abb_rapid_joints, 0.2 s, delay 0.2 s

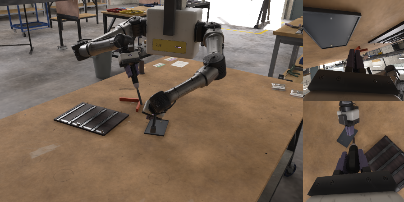R joints 68 38 -66 124 62 -74 30, 486 -56 240, 41 48 -77, 76 -64 0, 27. L joints 78 18 -100 57 132 -82 40, 563 62 72, -51 -46 -73, 28 -89 36, 2. Torso joints 283. Base. Camera 1660 472 705, -85 -31 -43, -35 94 2
T_ROB_R: MoveAbsJ [68.4,37.9,-65.5,123.6,62.0,-74.3,30.4], vmax, fine, tool0;
T_ROB_R: g_MoveTo 27.0;
T_ROB_L: MoveAbsJ [78.0,17.9,-100.5,57.1,131.8,-81.9,40.4], vmax, fine, tool0;
T_ROB_L: g_MoveTo 1.8;
Set_torso [282.8];
Set_base [0.0,0.0,0.0];

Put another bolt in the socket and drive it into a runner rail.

T_ROB_R: MoveAbsJ [68.4,37.9,-65.4,123.6,62.0,-74.2,30.4], vmax, fine, tool0;
T_ROB_R: g_MoveTo 0.0;
T_ROB_L: MoveAbsJ [77.1,15.9,-102.6,51.1,139.3,-80.6,64.9], vmax, fine, tool0;
T_ROB_L: g_MoveTo 0.0;
Set_base [-0.1,-0.1,0.0];
